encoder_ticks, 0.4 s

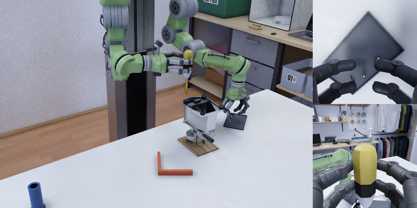R joints 24 -28 81 67 128 -118 70, 496 -111 1133, 35 94 -7, 94 -35 -1, 26, tips 19 -21 145, 18 22 146, -18 21 146, -18 -21 145. L joints 3 -25 86 37 42 -122 117, 482 216 799, -1 0 -100, -22 -98 0, 24, tips 18 20 131, 18 -20 131, -18 -20 131, -18 19 131. Torso joints 661. Base. Camera 1478 -949 1597, -73 51 -45, 57 82 1
2326,1730,2975,2810,3509,710,2844,26,19,-21,145,18,22,146,-18,21,146,-18,-21,145,2078,1768,3022,2470,2522,665,3376,24,18,20,131,18,-20,131,-18,-20,131,-18,19,131,661,0,0,2048

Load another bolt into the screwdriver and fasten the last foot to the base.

2325,1729,2977,2813,3509,711,2847,11,19,10,130,17,-25,116,-19,-26,115,-19,23,119,2078,1768,3022,2471,2522,666,3376,24,18,20,132,18,-20,131,-18,-20,131,-18,20,131,661,0,0,2048
